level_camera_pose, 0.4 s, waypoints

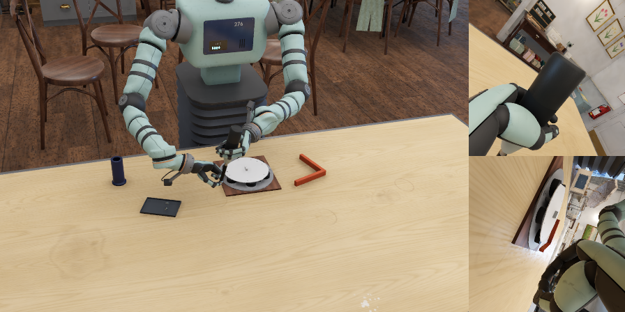R -23 979 1386, 72 50 -48, 56 0 83, 0, tips 15 33 90, 16 44 92, 6 36 59. L -30 831 1358, -95 4 -31, -31 -26 91, 0, tips 12 -37 102, 19 -49 103, 4 -42 103. Base. Camera 1050, 1 53 85, 100 -2 0
R494745596572550452556500583000t500500500i500500500m500500500 L492708589405504469469474591000t500500500i500500500m500500500 B500500500

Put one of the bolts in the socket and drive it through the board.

R495742596t501501500i500498499m500500499 Lt500491497i500503499m500503499
